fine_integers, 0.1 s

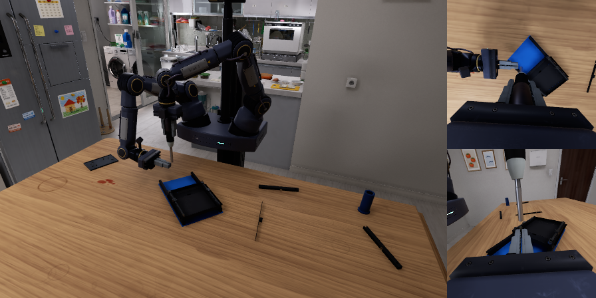R 448 -90 115, 0 100 -10, 100 0 1, 3. L 450 -65 280, -1 0 -100, 1 100 0, 32. Base. Camera 1301 503 723, -83 -32 -46, -37 93 3
44772,-9032,11480,-12797,-12811,-11695,251,45017,-6519,27994,-118,-31365,-28,3205,0,0,0

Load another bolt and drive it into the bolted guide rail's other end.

44762,-9026,11489,-12799,-12814,-11694,530,44989,-6763,28024,-93,-31393,1,12,-2,3,1
